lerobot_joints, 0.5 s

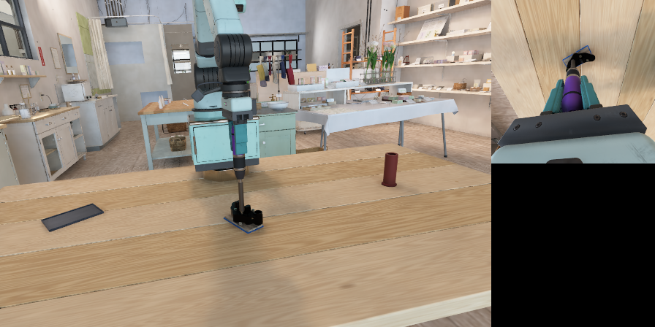R joints 4 31 7 111 -7 38 -89, 449 -15 217, 0 0 -100, -99 -12 0, 30. Camera 1149 -133 392, -94 18 -29, 20 98 -6
{"j1.pos": 3.9, "j2.pos": 31.4, "j3.pos": 7.5, "j4.pos": 111.0, "j5.pos": -6.7, "j6.pos": 38.1, "j7.pos": -89.3, "grip.pos": 32}

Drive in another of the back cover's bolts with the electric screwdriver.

{"j1.pos": 4.1, "j2.pos": 31.9, "j3.pos": 7.7, "j4.pos": 111.5, "j5.pos": -6.5, "j6.pos": 36.8, "j7.pos": -89.5, "grip.pos": 0}
